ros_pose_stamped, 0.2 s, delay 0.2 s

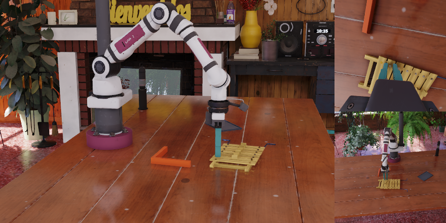R 415 -128 28, 0 -2 -100, -8 100 -2, 14. Camera 556 -1611 514, -20 95 -23, 98 20 -1
pose: {position: {x: 0.4153, y: -0.1281, z: 0.0278}, orientation: {x: -0.039, y: 0.999, z: -0.010, w: 0.000}}
gripper: {position: 0.0140}

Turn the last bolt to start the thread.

pose: {position: {x: 0.4156, y: -0.1279, z: 0.0283}, orientation: {x: -0.469, y: 0.883, z: -0.010, w: -0.003}}
